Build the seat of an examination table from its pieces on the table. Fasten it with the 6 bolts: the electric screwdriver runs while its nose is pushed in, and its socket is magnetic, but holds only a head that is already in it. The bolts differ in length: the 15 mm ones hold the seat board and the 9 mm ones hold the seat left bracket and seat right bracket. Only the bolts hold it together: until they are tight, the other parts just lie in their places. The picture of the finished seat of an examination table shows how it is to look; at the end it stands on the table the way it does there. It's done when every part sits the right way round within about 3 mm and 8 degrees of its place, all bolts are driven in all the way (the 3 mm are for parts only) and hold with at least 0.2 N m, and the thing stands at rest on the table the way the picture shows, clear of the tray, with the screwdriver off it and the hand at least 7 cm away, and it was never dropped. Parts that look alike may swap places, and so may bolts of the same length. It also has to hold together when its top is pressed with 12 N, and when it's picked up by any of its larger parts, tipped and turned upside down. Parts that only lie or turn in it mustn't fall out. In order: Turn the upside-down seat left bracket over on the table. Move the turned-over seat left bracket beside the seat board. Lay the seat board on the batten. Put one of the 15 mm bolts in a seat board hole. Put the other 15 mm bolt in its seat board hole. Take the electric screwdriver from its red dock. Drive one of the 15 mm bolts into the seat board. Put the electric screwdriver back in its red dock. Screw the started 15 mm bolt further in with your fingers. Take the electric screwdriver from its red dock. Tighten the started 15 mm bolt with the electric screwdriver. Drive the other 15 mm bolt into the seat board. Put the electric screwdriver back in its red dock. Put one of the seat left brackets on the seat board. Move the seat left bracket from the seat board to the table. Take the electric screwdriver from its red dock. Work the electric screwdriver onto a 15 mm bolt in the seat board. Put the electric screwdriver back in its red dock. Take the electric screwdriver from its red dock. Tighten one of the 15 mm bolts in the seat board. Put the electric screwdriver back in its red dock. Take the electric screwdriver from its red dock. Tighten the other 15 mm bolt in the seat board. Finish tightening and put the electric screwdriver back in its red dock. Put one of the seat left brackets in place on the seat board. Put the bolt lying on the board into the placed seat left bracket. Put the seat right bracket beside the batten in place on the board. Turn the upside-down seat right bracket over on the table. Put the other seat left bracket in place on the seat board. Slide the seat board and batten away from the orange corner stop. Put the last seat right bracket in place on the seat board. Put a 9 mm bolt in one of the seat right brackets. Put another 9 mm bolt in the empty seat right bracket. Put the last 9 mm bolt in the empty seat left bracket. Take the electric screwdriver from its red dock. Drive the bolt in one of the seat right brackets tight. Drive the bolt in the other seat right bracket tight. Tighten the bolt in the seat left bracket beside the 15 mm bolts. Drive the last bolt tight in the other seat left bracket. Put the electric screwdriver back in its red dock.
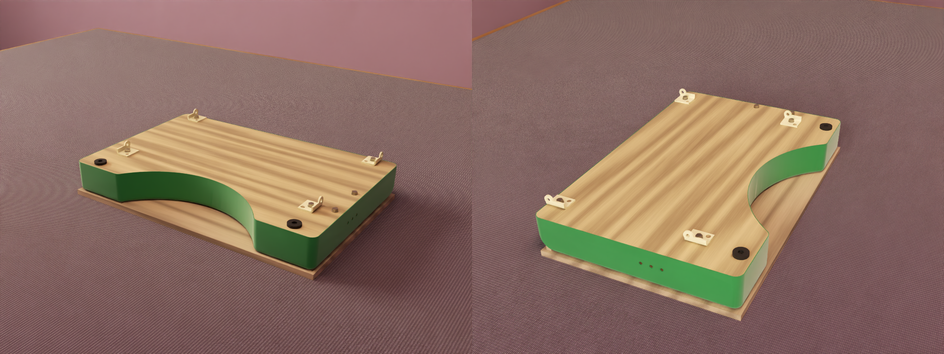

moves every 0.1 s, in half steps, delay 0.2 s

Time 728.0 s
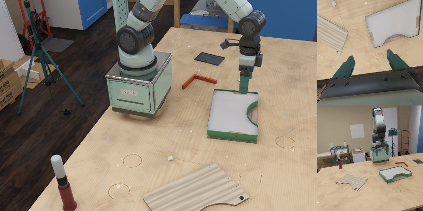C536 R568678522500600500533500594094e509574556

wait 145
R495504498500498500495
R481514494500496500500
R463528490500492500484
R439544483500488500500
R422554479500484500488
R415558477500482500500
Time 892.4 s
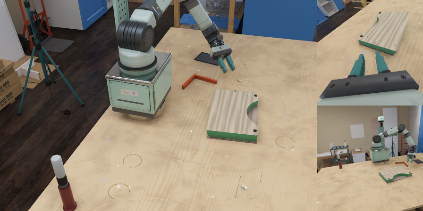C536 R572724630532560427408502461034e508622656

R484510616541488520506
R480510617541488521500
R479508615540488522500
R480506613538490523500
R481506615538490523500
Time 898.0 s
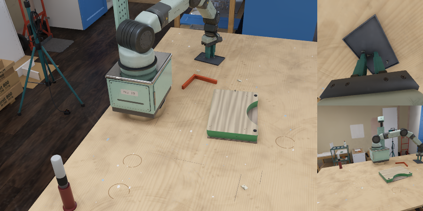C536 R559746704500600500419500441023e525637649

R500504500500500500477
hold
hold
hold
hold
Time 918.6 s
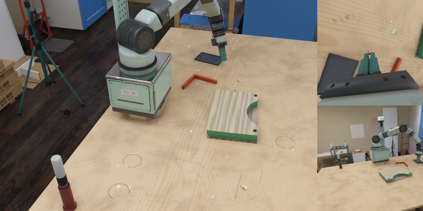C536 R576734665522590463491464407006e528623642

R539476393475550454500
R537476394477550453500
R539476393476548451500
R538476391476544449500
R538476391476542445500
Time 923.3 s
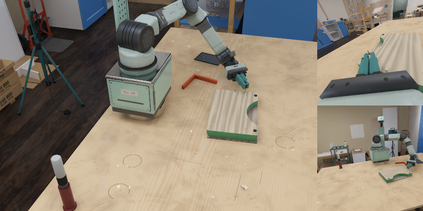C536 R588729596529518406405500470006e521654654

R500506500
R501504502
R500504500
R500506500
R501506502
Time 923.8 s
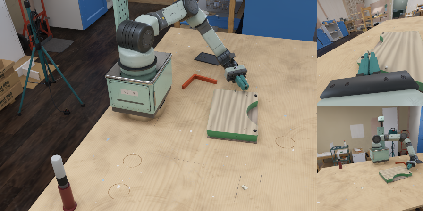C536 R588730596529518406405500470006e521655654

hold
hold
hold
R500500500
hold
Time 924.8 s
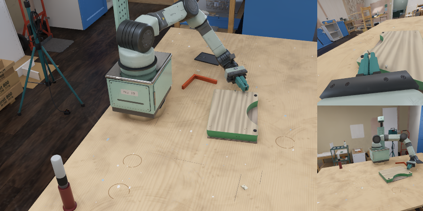C536 R588731596529519406405500470006e521656654

hold
hold
hold
hold
hold
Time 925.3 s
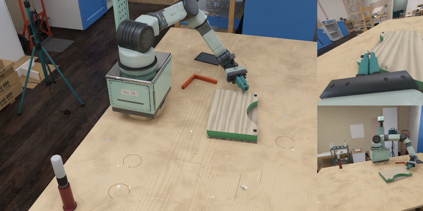C536 R588731596529519406405500470006e521656654

hold
hold
hold
hold
hold
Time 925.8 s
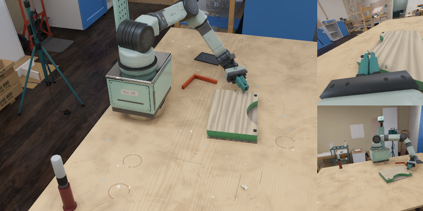C536 R588731596529519406405500470006e521656654

hold
hold
hold
hold
hold
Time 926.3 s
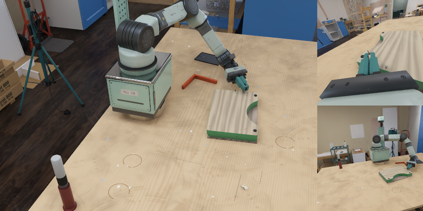C536 R588731596529519406405500470006e521656654

hold
hold
hold
hold
hold
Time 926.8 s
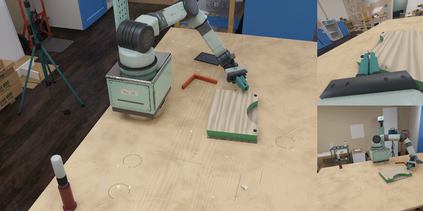C536 R588731596529519406405500470006e521656654

hold
hold
hold
hold
hold
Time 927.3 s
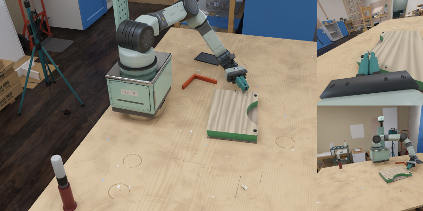C536 R588731596529519406405500470006e521656654

hold
hold
hold
hold
hold
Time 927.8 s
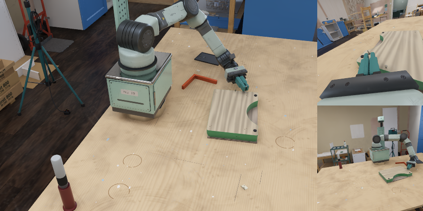C536 R588731596529519406405500470006e521656654

hold
hold
hold
hold
hold
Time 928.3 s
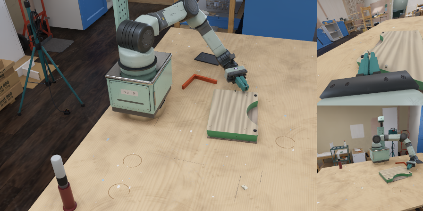C536 R588731596529519406405500470006e521656654

hold
hold
hold
hold
hold
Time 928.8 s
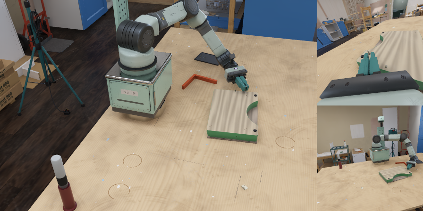C536 R588731596529519406405500470006e521656654

hold
hold
hold
hold
hold
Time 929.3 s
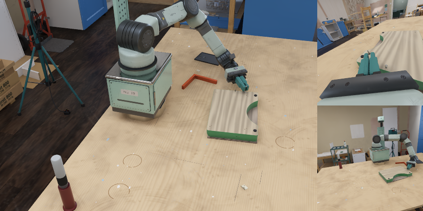C536 R588731596529519406405500470006e521656654

hold
hold
hold
hold
hold
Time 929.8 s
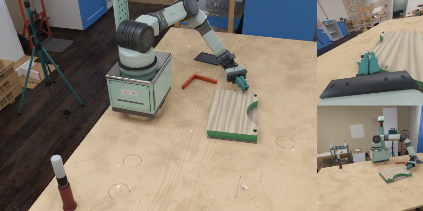C536 R588731596529519406405500470006e521656654

hold
hold
hold
hold
hold
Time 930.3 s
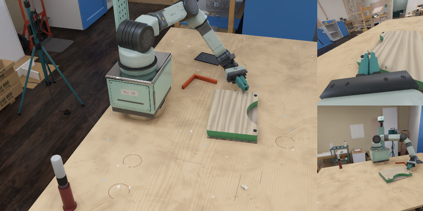C536 R588731596529519406405500470006e521656654

hold
hold
hold
hold
hold
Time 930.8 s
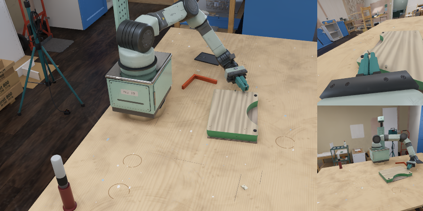C536 R588731596529519406405500470006e521656654

hold
hold
hold
hold
hold
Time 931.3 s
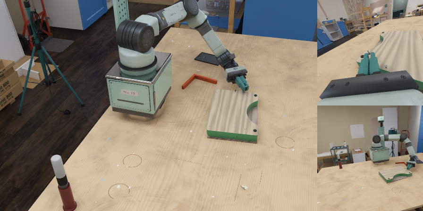C536 R588731596529519406405500470006e521656654

hold
hold
hold
hold
hold
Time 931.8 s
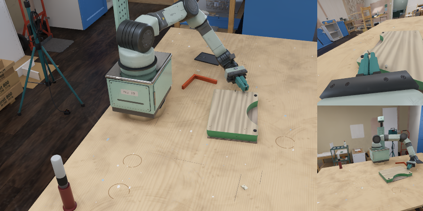C536 R588731596529519406405500470006e521656654

hold
hold
hold
hold
hold
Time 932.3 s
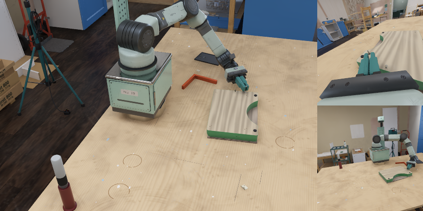C536 R588731596529519406405500470006e521656654

hold
hold
hold
hold
hold
hold
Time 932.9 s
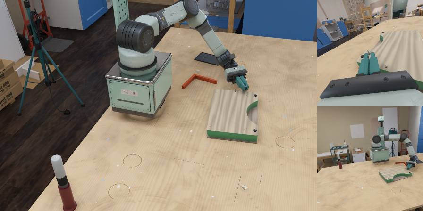C536 R588731596529519406405500470006e521656654

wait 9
R500500500500500500514
R500500500500500500505
hold
hold
R496494508
R493480522504500501500
R482462521513504500500
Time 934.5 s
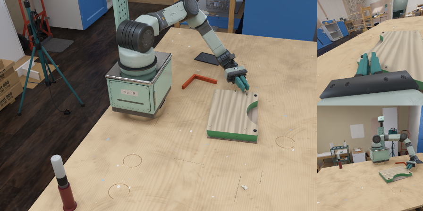C536 R588731596529518406405500470011e521655654

R468442501523510500504
R449442469528520496500
R429458442528530490500
R415476428524538485500e501424478
R411480423522542484500
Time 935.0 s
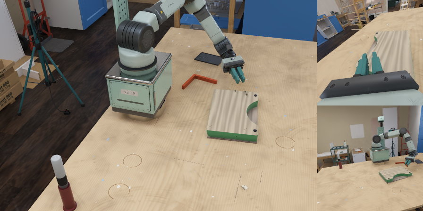C536 R577720593519535408402508483015e519633653

R410480426519544483505
R408482426517544483500
R407482429517544483503
R406480425517546481500e509444461
R411482427514546480500
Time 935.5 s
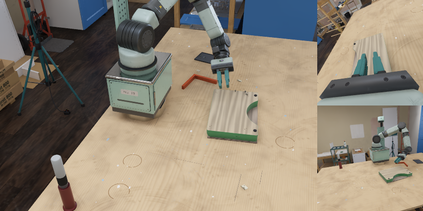C536 R554715574492550414405523522023e520616645

R413482427512546481500
R415482428512546479505
R418482429512548479500
R422480428510548480503
R422478423509550478500
